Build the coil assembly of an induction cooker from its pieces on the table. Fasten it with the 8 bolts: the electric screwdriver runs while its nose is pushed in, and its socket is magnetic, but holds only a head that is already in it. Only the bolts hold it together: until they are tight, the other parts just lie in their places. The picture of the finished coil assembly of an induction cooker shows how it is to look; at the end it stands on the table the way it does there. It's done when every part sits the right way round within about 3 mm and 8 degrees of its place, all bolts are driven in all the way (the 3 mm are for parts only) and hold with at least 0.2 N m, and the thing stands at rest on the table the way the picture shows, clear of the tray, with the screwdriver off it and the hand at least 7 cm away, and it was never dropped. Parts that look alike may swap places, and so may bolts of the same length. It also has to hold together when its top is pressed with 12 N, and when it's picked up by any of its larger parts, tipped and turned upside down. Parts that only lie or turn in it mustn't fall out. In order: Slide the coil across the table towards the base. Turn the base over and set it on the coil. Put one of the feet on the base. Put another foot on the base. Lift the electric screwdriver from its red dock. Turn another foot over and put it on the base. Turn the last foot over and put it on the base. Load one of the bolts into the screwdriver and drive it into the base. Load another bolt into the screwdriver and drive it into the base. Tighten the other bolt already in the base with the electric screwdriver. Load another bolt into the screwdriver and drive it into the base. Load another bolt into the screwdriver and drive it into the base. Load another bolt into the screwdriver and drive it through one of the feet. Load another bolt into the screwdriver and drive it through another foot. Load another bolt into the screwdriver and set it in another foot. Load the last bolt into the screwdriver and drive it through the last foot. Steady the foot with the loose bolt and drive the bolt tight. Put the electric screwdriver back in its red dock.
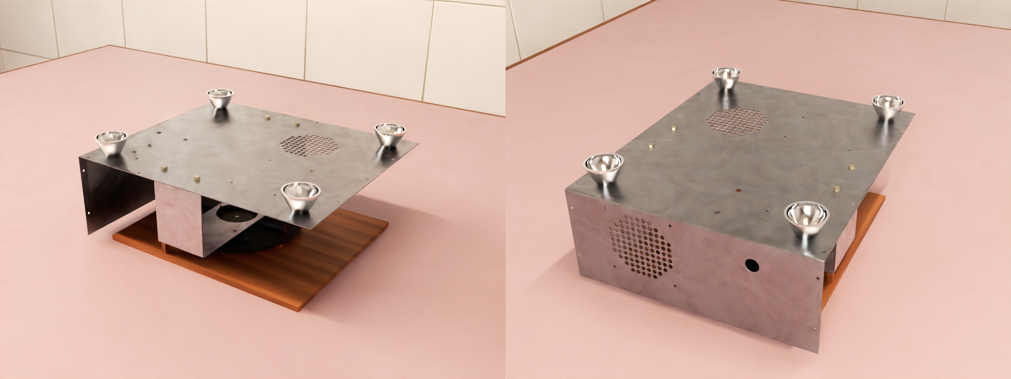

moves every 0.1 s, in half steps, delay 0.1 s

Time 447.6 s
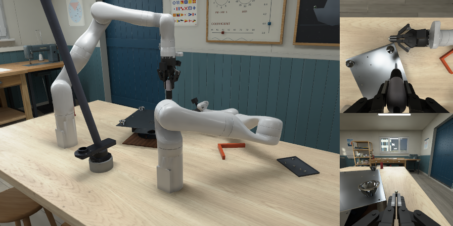C518 R511627632421509560560500580002e596607509 L497582604500600501580500440031e419491608

hold
hold
hold
hold
hold
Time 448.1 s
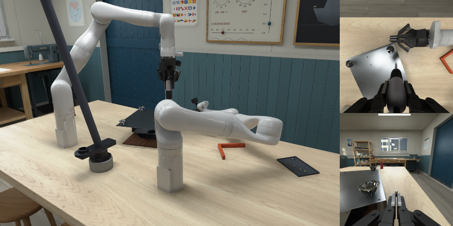C518 R511627632421509560560500580002e596607509 L497582604500600501580500440031e419491608

hold
hold
hold
hold
hold
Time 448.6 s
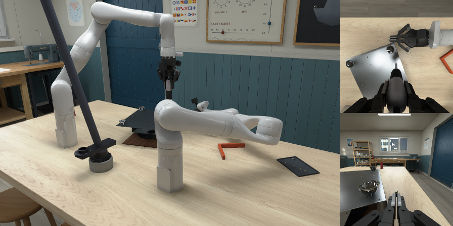C518 R511627632421509560560500580002e596607509 L497582604500600501580500440031e419491608

hold
hold
hold
L500508500
hold
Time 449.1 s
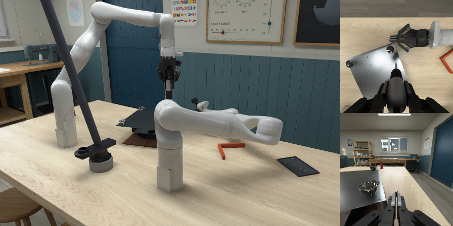C518 R511627632421509560560500580002e596607509 L497582604500600501580500440031e419491608

hold
L500508500
hold
hold
hold
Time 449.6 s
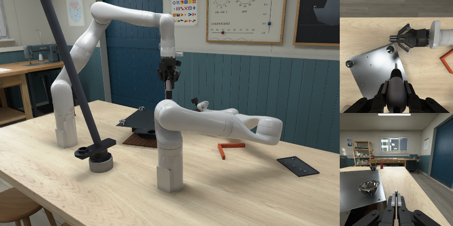C518 R511627632421509560560500580002e596607509 L497582604500600501580500440031e419491608

hold
hold
hold
hold
hold
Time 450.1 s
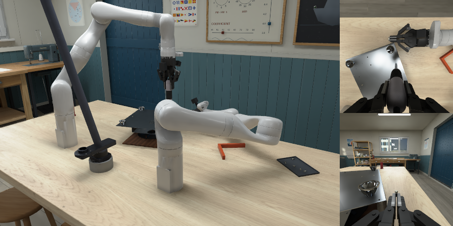C518 R511627632421509560560500580002e596607509 L497582604500600501580500440031e419491608

L500510500
hold
hold
hold
hold
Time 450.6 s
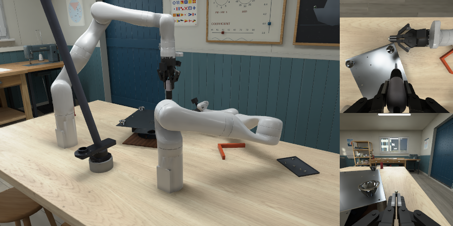C518 R511627632421509560560500580002e596607509 L497582604500600501580500440031e419491608

hold
hold
hold
hold
hold
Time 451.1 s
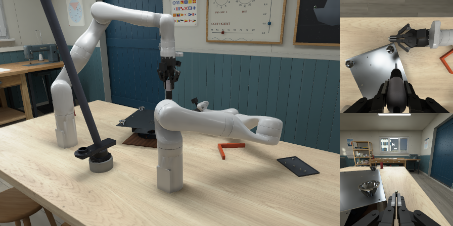C518 R511627632421509560560500580002e596607509 L497582604500600501580500440031e419491608

hold
L500510500
hold
hold
hold
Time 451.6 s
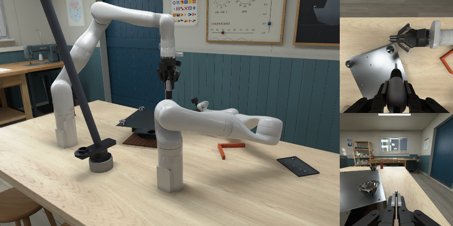C518 R511627632421509560560500580002e596607509 L497582604500600501580500440031e419491608

hold
hold
hold
hold
hold
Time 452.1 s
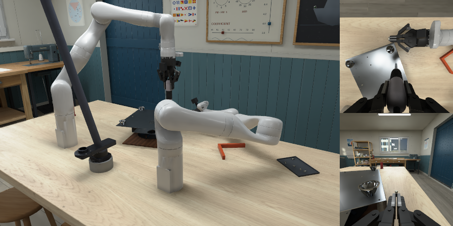C518 R511627632421509560560500580002e596607509 L497582604500600501580500440031e419491608

hold
hold
L502510499
hold
L502512499
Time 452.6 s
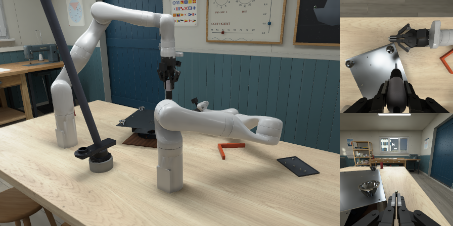C518 R511627632421509560560500580002e596607509 L497583604500600501580501440031e420491608

hold
hold
hold
hold
hold
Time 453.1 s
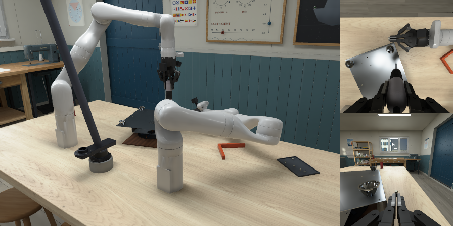C518 R511627632421509560560500580002e596607509 L497583604500600501580501440031e420491608

hold
hold
hold
hold
hold
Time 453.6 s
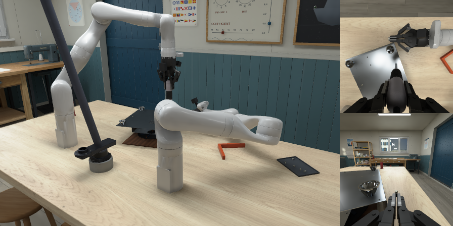C518 R511627632421509560560500580002e596607509 L497583604500600501580501440031e420491608

L500512500
hold
hold
hold
hold
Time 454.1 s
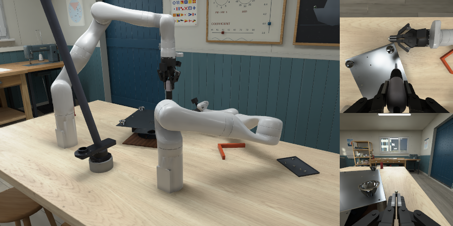C518 R511627632421509560560500580002e596607509 L497583604500600501580500440031e420491608

hold
hold
hold
hold
hold
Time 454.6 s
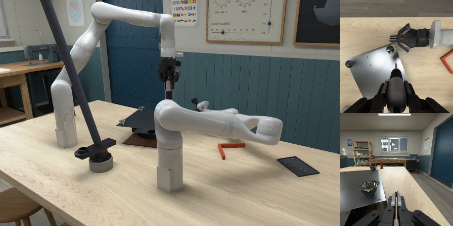C518 R511627632421509560560500580002e596607509 L497583604500600501580500440031e420491608

hold
hold
hold
hold
hold
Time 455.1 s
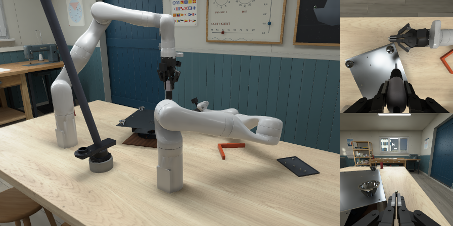C518 R511627632421509560560500580002e596607509 L497583604500600501580500440031e420491608

hold
hold
hold
hold
hold
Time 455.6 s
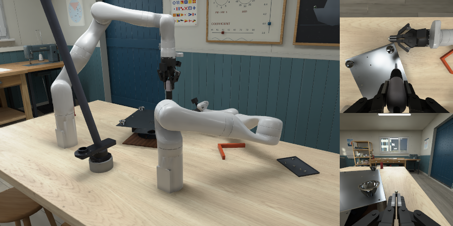C518 R511627632421509560560500580002e596607509 L497583604500600501580500440031e420491608

hold
hold
hold
hold
hold
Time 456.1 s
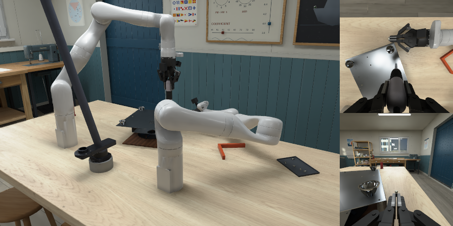C518 R511627632421509560560500580002e596607509 L497583604500600501580500440031e419491608

hold
hold
hold
hold
hold
